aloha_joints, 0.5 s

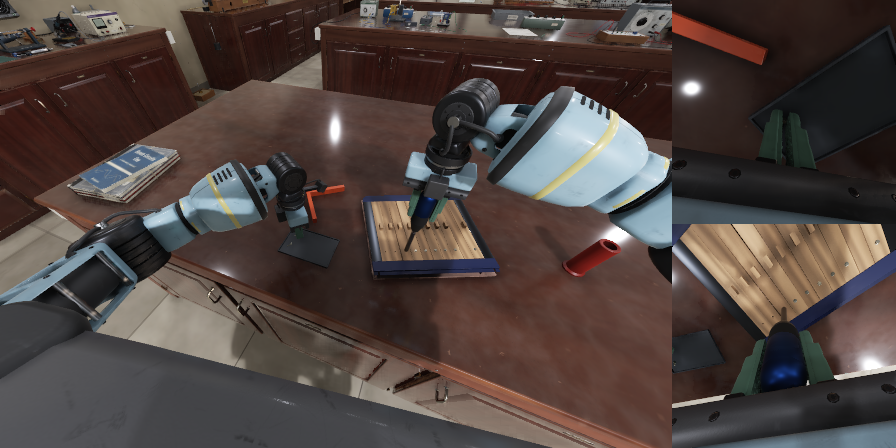R joints 115 23 -80 85 -94 98 -109, 556 -99 175, -1 0 -100, -17 -99 0, 35. L joints 87 31 -63 83 62 -95 -13, 568 201 15, 1 0 -100, -84 -54 0, 6. Torso joints 383. Base. Head 12 50. Camera 198 15 522, 64 13 -76, 20 -98 0
[1.523, 0.537, -1.107, 1.453, 1.087, -1.656, -0.219, 0.06, 2.015, 0.394, -1.401, 1.478, -1.632, 1.713, -1.898, 0.32, 0.383, 0.000, 0.000, 0.000, 0.202, 0.866]

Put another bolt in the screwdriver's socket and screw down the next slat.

[1.523, 0.536, -1.108, 1.449, 1.087, -1.655, -0.220, 0.03, 2.009, 0.393, -1.406, 1.479, -1.638, 1.708, -1.897, 0.23, 0.383, 0.000, 0.000, 0.000, 0.201, 0.866]
